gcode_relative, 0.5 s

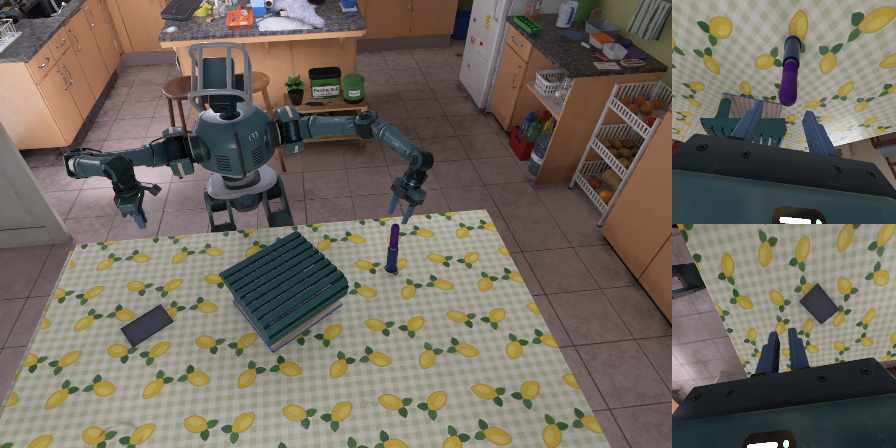R 390 -351 351, 0 0 -100, 99 -17 0, 14. L 556 452 265, 11 -36 -93, 95 31 0, 56. Base. Camera 1520 -92 1283, -68 23 -70, 33 94 -2

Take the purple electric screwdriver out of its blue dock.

M100 (base) 2.8 1.7 -0.9
